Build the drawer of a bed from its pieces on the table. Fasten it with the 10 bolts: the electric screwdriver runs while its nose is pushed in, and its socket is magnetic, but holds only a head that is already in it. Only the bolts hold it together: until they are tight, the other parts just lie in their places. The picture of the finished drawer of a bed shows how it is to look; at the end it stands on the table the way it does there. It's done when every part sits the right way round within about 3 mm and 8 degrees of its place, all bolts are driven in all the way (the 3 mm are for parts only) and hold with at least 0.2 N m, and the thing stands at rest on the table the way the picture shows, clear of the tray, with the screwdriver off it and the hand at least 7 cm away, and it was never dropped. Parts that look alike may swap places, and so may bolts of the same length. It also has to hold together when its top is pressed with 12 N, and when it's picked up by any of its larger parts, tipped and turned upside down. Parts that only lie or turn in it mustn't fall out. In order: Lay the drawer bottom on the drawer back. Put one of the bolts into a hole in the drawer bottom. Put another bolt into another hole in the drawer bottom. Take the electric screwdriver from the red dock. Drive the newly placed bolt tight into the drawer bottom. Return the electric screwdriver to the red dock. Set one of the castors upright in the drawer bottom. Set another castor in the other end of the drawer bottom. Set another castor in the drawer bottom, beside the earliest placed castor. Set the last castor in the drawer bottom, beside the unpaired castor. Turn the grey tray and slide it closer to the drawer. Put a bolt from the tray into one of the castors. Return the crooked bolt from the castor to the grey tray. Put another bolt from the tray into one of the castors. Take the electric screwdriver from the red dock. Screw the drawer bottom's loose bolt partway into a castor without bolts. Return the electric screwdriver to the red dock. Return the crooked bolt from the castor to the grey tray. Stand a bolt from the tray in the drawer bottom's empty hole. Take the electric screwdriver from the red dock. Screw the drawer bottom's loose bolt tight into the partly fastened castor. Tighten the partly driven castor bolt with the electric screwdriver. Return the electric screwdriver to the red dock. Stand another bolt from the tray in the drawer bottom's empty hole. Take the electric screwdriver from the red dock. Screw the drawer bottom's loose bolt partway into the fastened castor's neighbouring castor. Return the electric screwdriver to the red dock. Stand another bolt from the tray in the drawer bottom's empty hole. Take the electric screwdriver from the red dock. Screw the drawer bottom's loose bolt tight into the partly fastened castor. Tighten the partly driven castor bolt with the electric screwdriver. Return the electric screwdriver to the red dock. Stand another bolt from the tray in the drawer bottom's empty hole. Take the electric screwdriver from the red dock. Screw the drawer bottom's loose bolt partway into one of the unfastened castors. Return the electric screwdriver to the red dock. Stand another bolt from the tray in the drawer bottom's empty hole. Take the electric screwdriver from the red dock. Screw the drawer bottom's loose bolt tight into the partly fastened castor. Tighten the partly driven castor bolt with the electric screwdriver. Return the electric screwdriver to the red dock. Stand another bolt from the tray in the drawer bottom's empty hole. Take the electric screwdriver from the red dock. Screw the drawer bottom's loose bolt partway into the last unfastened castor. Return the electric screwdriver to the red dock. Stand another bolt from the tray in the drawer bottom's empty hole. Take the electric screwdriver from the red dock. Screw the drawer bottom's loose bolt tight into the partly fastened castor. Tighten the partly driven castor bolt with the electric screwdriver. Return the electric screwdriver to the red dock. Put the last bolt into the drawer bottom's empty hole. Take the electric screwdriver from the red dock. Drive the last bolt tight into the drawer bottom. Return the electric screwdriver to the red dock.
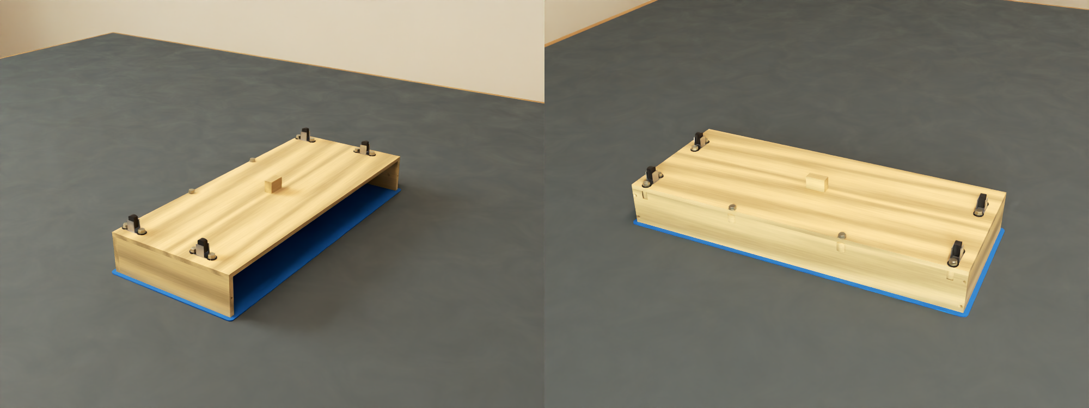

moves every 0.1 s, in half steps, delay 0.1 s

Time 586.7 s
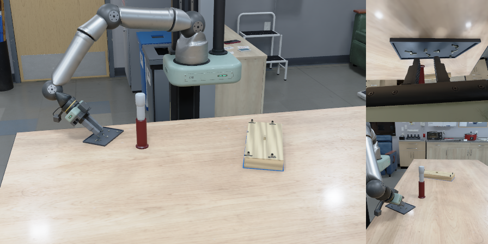C523 R418687664573567487518500598026e425588716

R500494500
hold
hold
R500500500
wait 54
R500498500499502498510
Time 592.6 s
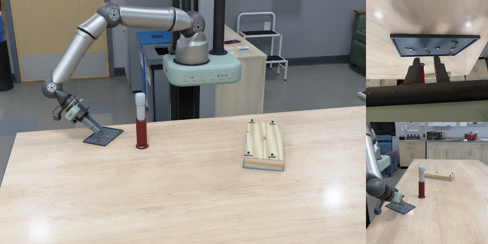C523 R418686664573567487518500598026e426586716

R500494500498504494500
R497494500497508490500
R496496501496514485500
R496498501495518481500
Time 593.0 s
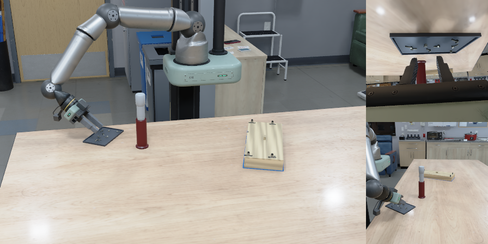C523 R418685664577561480524501597036e424588719

R496498501495518478500
R496500501493518479500
R496500501492518481500
R496500501492518481500
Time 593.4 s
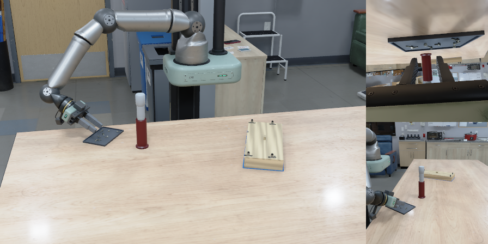C523 R417684664581548467537500593036e420595725

R497500500492514484500
R497502500494510489500
R497506503498508494500
R498506501499504496500
